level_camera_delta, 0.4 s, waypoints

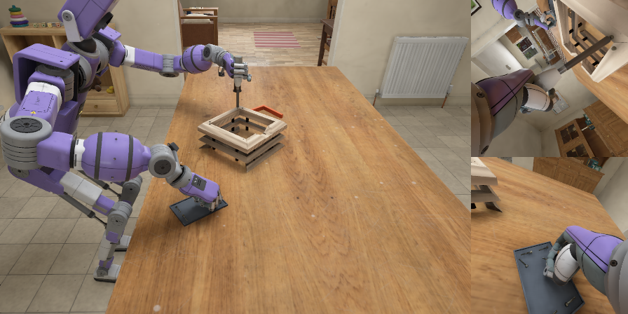R -80 626 683, -1 97 26, 99 5 -15, 0, tips 18 39 106, 19 51 108, 6 43 69, -10 41 62. L 73 380 1129, 97 6 -25, 25 -5 97, 0, tips 35 -63 103, 20 -37 69, 6 -36 68, -9 -32 64. Base. Camera 638, 0 56 83, 100 -1 0

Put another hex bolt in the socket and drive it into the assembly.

R495480528490484500500t501503498i501497498m500500500r500500500 L499495501500500501500t499496498i501493488m500490489r498489487
